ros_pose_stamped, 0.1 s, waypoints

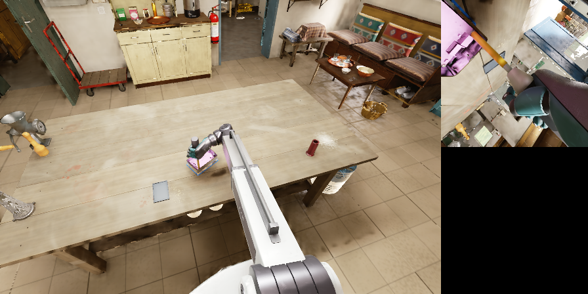R 715 139 164, 45 88 -12, -87 41 -28, 0, tips 37 65 102, 19 31 75, 5 29 74, -8 25 71, -21 27 71. Base. Camera 31 149 905, 65 -19 -73, -27 -96 0
pose: {position: {x: 0.7154, y: 0.1394, z: 0.1636}, orientation: {x: -0.476, y: 0.578, z: 0.263, w: 0.608}}
gripper: {position: 0.0000}
thumb: {thumb_x: 0.0370, thumb_y: 0.0652, thumb_z: 0.1021}
index: {index_x: 0.0190, index_y: 0.0310, index_z: 0.0752}
middle: {middle_x: 0.0055, middle_y: 0.0286, middle_z: 0.0740}
ring: {ring_x: -0.0080, ring_y: 0.0252, ring_z: 0.0710}
little: {little_x: -0.0205, little_y: 0.0269, little_z: 0.0708}
base: {forward: 0.0000, left: 0.0000, turn_left: 0.000}

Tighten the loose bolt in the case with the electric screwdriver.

pose: {position: {x: 0.7153, y: 0.1391, z: 0.1637}, orientation: {x: -0.476, y: 0.580, z: 0.261, w: 0.607}}
thumb: {thumb_x: 0.0345, thumb_y: 0.0735, thumb_z: 0.0965}
index: {index_x: 0.0190, index_y: 0.0310, index_z: 0.0551}
middle: {middle_x: 0.0059, middle_y: 0.0288, middle_z: 0.0690}
ring: {ring_x: -0.0078, ring_y: 0.0272, ring_z: 0.0531}
little: {little_x: -0.0180, little_y: 0.0275, little_z: 0.0458}
base: {forward: -0.0001, left: 0.0006, turn_left: 0.000}
